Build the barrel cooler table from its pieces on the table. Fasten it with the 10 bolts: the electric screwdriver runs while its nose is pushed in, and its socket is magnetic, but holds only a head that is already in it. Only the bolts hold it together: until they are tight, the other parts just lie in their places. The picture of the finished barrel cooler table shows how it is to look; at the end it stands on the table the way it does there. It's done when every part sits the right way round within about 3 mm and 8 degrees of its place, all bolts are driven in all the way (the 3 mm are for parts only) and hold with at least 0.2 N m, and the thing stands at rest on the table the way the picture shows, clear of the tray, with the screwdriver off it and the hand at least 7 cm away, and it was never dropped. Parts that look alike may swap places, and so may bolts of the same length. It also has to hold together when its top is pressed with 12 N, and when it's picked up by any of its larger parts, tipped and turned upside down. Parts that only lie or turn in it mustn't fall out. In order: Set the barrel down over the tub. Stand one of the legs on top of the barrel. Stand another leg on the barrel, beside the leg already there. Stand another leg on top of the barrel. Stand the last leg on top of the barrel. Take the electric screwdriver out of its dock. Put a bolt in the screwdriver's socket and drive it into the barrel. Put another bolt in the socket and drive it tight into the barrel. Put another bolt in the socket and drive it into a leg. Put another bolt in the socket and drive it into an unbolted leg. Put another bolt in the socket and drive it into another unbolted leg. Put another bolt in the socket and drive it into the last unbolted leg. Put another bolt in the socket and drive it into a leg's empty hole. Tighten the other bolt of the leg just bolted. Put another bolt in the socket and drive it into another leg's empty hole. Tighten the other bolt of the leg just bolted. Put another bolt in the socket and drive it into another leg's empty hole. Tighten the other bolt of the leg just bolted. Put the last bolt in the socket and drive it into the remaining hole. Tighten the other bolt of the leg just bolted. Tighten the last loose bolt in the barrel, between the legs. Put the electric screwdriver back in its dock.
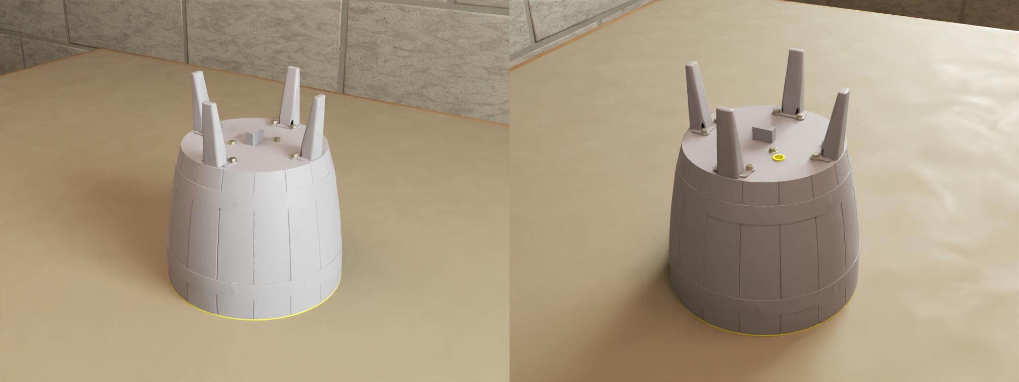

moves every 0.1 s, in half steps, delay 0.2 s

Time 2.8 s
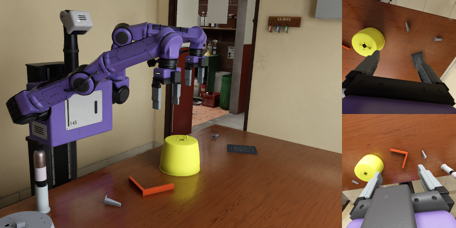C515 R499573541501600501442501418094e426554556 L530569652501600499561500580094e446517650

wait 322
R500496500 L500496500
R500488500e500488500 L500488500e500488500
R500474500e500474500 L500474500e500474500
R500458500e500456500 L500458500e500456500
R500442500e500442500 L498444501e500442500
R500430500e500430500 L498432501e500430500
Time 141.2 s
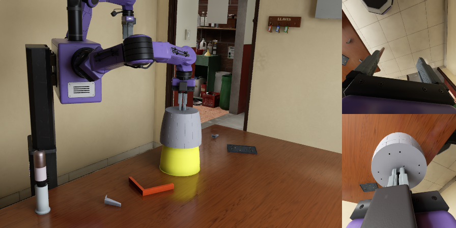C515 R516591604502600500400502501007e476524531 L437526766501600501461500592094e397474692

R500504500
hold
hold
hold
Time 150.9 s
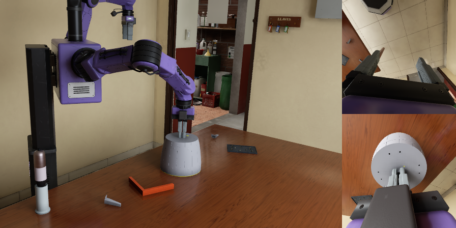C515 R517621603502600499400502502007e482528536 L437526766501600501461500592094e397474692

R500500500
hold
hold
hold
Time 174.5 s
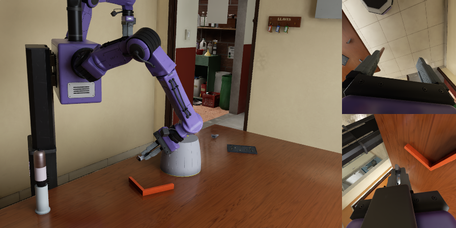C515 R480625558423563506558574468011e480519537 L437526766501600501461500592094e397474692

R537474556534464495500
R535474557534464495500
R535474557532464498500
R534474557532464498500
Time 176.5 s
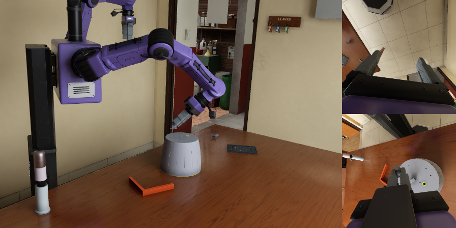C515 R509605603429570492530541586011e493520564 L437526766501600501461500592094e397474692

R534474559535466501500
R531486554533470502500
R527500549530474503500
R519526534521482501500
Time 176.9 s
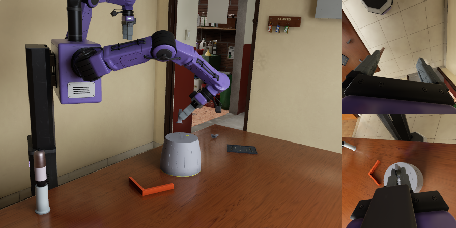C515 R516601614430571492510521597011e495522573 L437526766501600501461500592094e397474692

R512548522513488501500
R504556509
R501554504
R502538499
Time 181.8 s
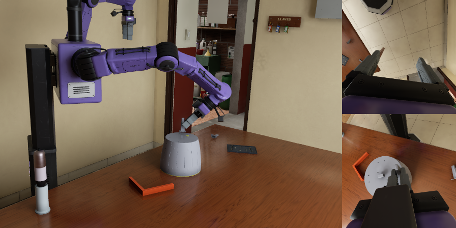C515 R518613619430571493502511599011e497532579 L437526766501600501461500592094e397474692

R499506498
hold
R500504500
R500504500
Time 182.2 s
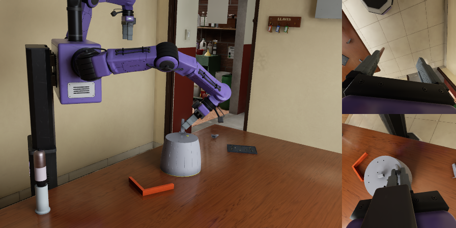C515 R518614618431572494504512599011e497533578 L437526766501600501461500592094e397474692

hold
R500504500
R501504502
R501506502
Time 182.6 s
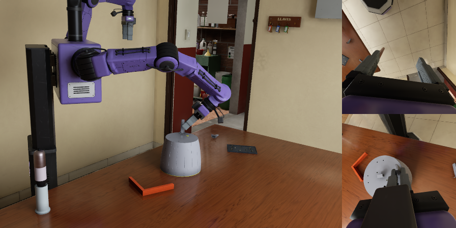C515 R518615618431572494504512599011e498533578 L437526766501600501461500592094e397474692

hold
R500504500
R500504500
hold
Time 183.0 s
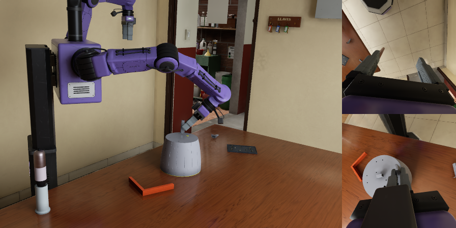C515 R518616619431572494504512599011e498533579 L437526766501600501461500592094e397474692

hold
R500500500
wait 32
R499498498501500502500
R498498499
R498496501499500502500
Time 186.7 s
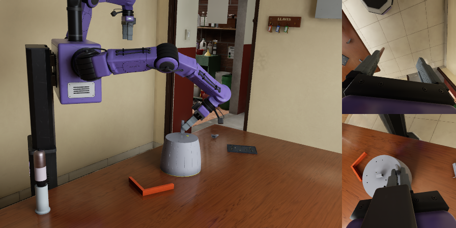C515 R518616619431572494504512599011e498534579 L437526766501600501461500592094e397474692

R498498501499500502500
R498500501
hold
R499504498
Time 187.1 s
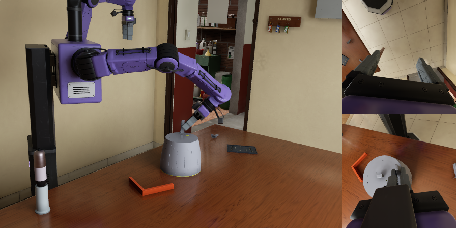C515 R518615619430571494504512599011e498534579 L437526766501600501461500592094e397474692

hold
R502504499
hold
hold
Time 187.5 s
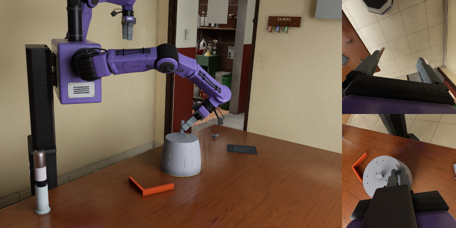C515 R518616619430571494504512599011e498534579 L437526766501600501461500592094e397474692

R500500500
hold
hold
hold
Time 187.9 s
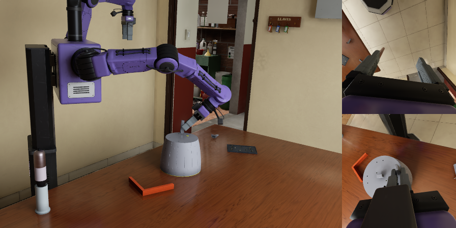C515 R518616619429571494504512599011e498534580 L437526766501600501461500592094e397474692

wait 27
R500500500500500500521
hold
hold
hold
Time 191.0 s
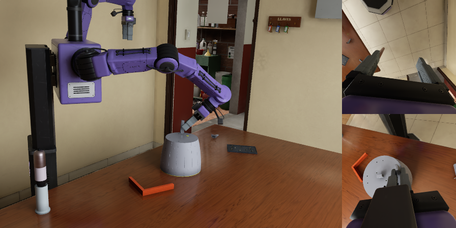C515 R518616619430571494504512599011e498534579 L437526766501600501461500592094e397474692

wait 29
R500498500
R506482500
R515462500
R521438503502496499500
R525424502501490498500
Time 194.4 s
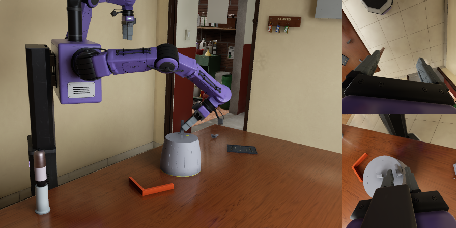C515 R518615619430571494504512599032e498534579 L437526766501600501461500592094e397474692

R521420503503478495500
R517424502504466491500
R511428503505458488500
R509432504505454486500
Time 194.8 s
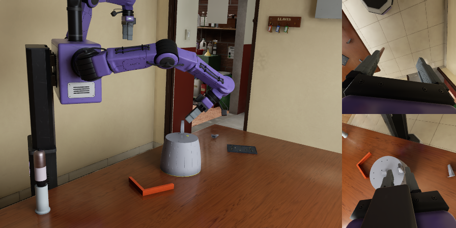C515 R522605619431572492500511599032e497529581 L437526766501600501461500592094e397474692

R509432502505452486500
R508434500505452488506
R510434499505452488500
R511434501505452488500
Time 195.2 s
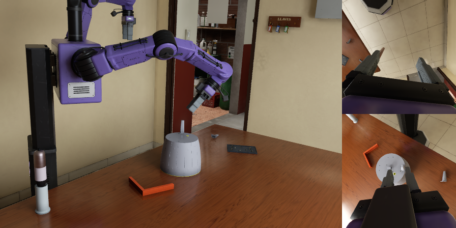C515 R524594619440577478477509597032e494521584 L437526766501600501461500592094e397474692

R511434503505454486500
R510436506507454486500
R508440506508454483500
R508444508510454483500
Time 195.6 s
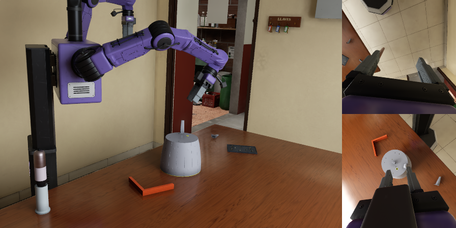C515 R526583619453581466453509588038e491512586 L437526766501600501461500592094e397474692

R507450511513456480500
R508456514515458478500
R506464517519462477500
R507470519520464474500
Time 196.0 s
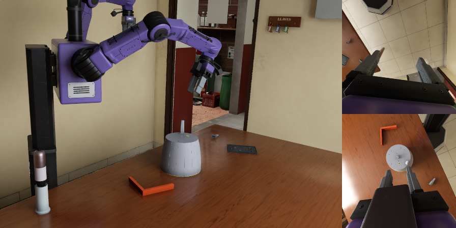C515 R528574620470587461433510574038e486504585 L437526767501600501461500592094e397474692

R507476521524466473500
R506480523526468473500
R507484525528470472500
R505486526528470472500e484490438
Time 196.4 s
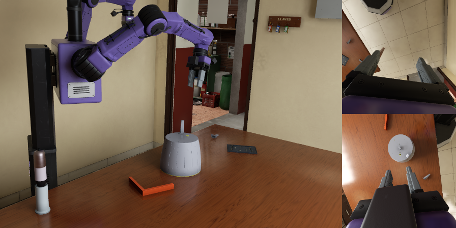C515 R529569623490594466421513560038e483499578 L437526767501600501461500592094e397474692

R503492528530472472500
R500496531532474471500
R498502532534476472500
R498508533536480472500
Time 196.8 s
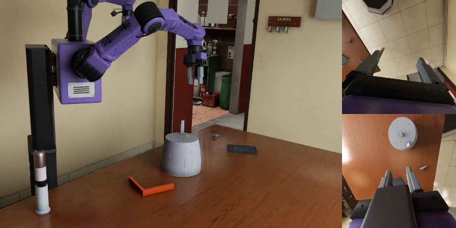C515 R530567628510598481414518548038e481498568 L437526766501600501461500592094e397474692

R497516536539482473500
R496522538540486473500
R494528541541488475500
R492534541543490476500
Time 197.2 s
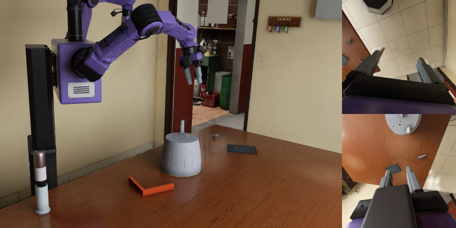C515 R530568633526596501412524541038e480500557 L437526766501600501461500592094e397474692

R491542544543494476500
R489550544546498478500
R487558547546502480500
R487568547547506482500
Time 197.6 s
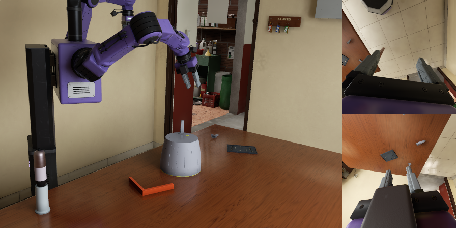C515 R530573640539589524413527542038e480507548 L437526766501600501461500592094e397474692

R484578550545512482500
R480586551544516485500
R476594552542522487500
R477596554541526489500
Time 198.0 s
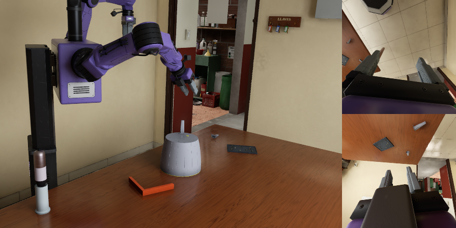C515 R528582648549575543417525551038e483515544 L437526766501600501461500592094e397474692

R479600553537532490500
R483602552533538491500
R486600549527542493500
R488596549523544494500
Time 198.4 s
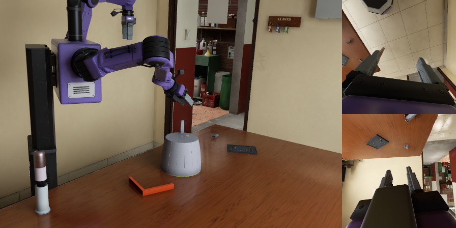C515 R525597656560562551427518565038e490527551 L437526766501600501461500592094e397474692

R489590544517548494500
R490582540513550495500
R490572534507550494500
R491562527502550493500
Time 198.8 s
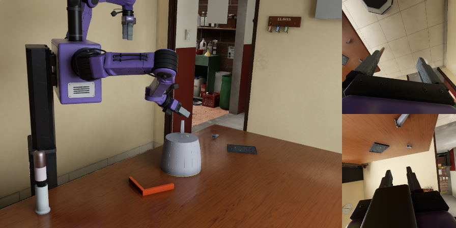C515 R523612664573553543444510582038e497539568 L437526766501600501461500592094e397474692

R490554523498550494500
R489546521495550495500
R489542521493550496500
R489540520493550496500
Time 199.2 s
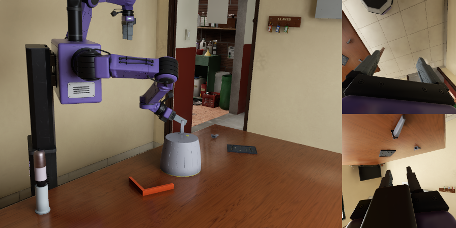C515 R522624669585549520472509596038e497549594 L437526766501600501461500592094e397474692

R489540520493550496500
R490538519493546496500
R490544517493538498500
R491552513496528499500
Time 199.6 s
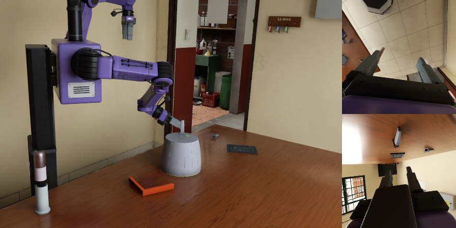C515 R521629671588548497496513599038e492554607 L437526767501600501461500592094e397474692

R494550508
R497542503500508500500
R498526501
hold
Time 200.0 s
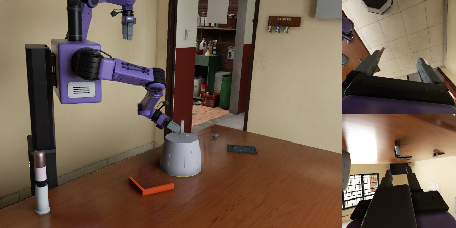C515 R520637673586546480514516598038e485562617 L437526767501600501461500592094e397474692

R500504500500500500500
R500500500
hold
hold
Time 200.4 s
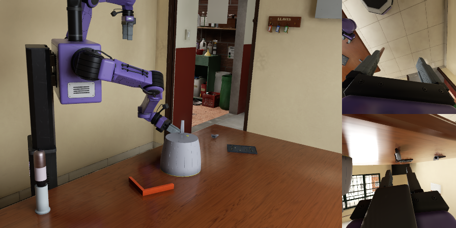C515 R520640673586546479516516598038e483565618 L437526766501600501461500592094e397474692

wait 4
R502502499
R508514498
R517528495
R525542493
R530546490
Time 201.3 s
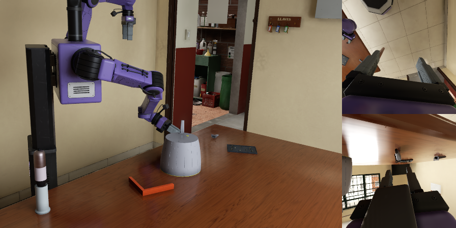C515 R520641673586546479516516597038e483565618 L437526767501600501461500592094e397474692

R529542491
R523534492
R515524496
R508514498
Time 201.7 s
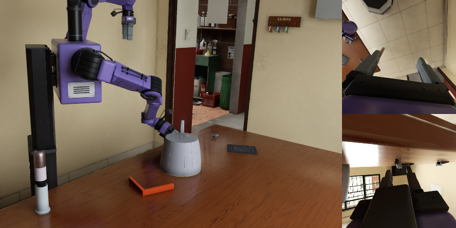C515 R525648672586546478516516597038e482570617 L437526767501600501461500592094e397474692

R504510499
R502506499
hold
hold
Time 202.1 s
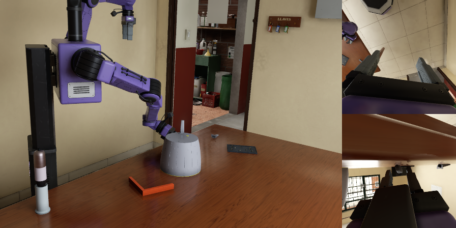C515 R526651671586546479516516597038e481573617 L437526767501600501461500592094e397474692

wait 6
R500500500500500500497
hold
R500500500500500500497
hold
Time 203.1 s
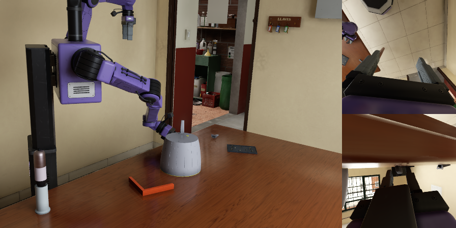C515 R526651671586546479515516598035e481573617 L437526766501600501461500592094e397474692

R500500500500500500497
hold
R500500500500500500497
hold
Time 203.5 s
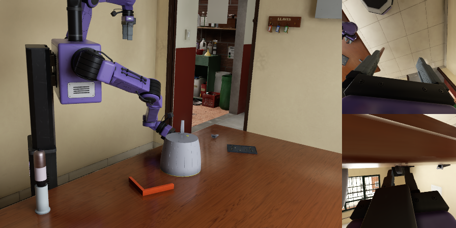C515 R526651672586546479515516597029e481573617 L437526766501600501461500592094e397474692

R500500500500500500497
hold
R500500500500500500497
hold
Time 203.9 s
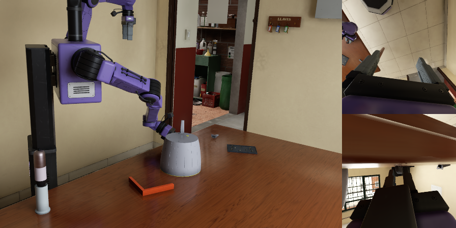C515 R526651672586546479516516597023e480573617 L437526766501600501461500592094e397474692

R500498500500500500497
hold
R500498500500500500497
hold
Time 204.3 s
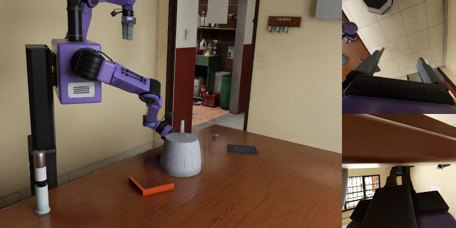C515 R526651672586546479515516597017e480573617 L437526766501600501461500592094e397474692

R500500500500500500497
hold
R500500500500500500497
hold
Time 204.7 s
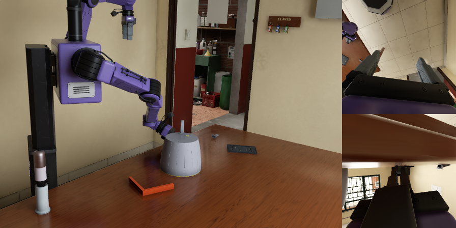C515 R526651672586546479516516597011e480573617 L437526766501600501461500592094e397474692

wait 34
R499486498
R501464498501500502500
R502440493501502510500
R501426489499504521500
